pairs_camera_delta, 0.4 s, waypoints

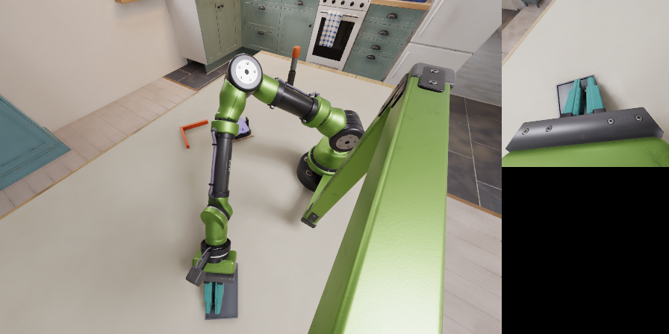R -88 327 399, -5 100 6, -100 -5 3, 12. Camera 1297, 0 -59 -81

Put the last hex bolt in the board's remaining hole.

position x=+1 y=+0 z=+0 rotation rx=+0.2 ry=-0.2 rz=-0.5 grip=-7
